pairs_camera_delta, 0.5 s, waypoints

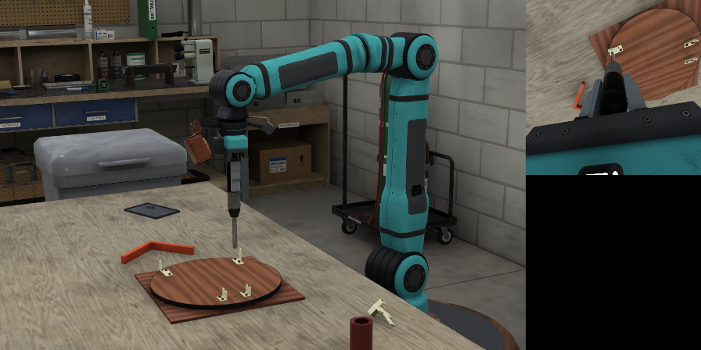R -68 22 1817, 1 97 23, 24 22 -95, 31. Camera 644, -2 -97 -23

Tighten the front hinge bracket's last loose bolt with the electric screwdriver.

position x=+8 y=+10 z=-19 rotation rx=+0.0 ry=+0.0 rz=-0.1 grip=-31
